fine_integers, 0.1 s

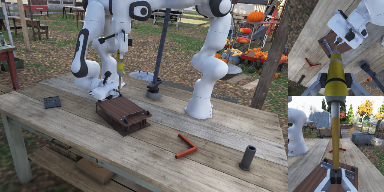R 438 -31 186, 0 100 0, 100 0 0, 2. L 436 -20 399, 0 0 -100, -75 -66 0, 34. Camera 1263 511 648, -82 -38 -43, -45 89 8
43754,-3102,18562,-12090,-12131,-12079,167,43611,-1998,39933,-28563,12968,10,3383

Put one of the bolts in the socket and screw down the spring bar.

43756,-3122,18566,-12091,-12131,-12079,1667,43603,-1997,39943,-28555,12966,54,0
